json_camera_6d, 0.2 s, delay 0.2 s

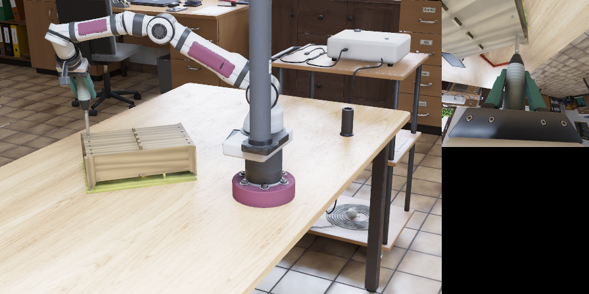R -396 -156 1917, 12 56 82, -99 -4 17, 36. Camera 1517, -2 -93 -35
{"arm": {"position": [-0.396, -0.156, 1.917], "rotation": [-0.125, 0.826, -0.550, -0.985, -0.038, 0.167], "gripper": 0.036}}

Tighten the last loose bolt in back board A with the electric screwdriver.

{"arm": {"position": [-0.397, -0.150, 1.920], "rotation": [-0.126, 0.826, -0.549, -0.985, -0.040, 0.166], "gripper": 0.027}}
